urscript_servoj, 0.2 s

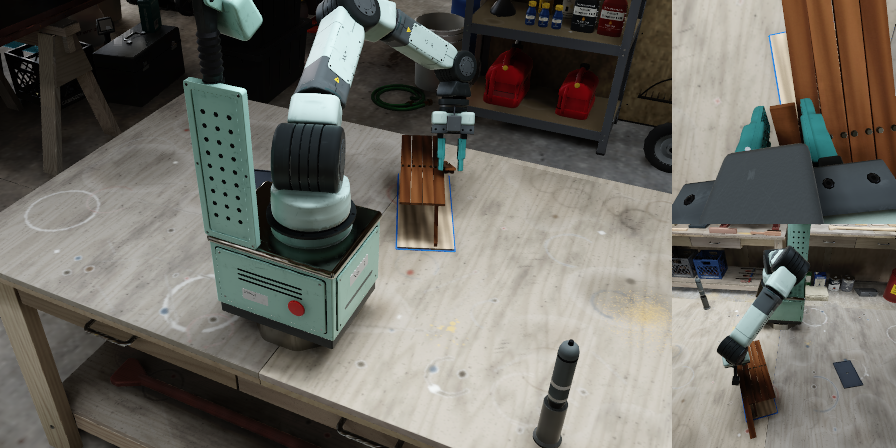R joints -19 64 -45 84 26 69 129, 462 -144 146, -43 -17 -89, -38 93 0, 34. Camera -927 -554 1003, 72 37 -58, 45 -89 -1
servoj([-0.3315, 1.1212, -0.7885, 1.4647, 0.4529, 1.2100, 2.2534])
rq_move(163)

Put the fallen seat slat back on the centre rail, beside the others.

servoj([-0.3291, 1.1219, -0.7886, 1.4627, 0.4525, 1.2106, 2.2524])
rq_move(255)
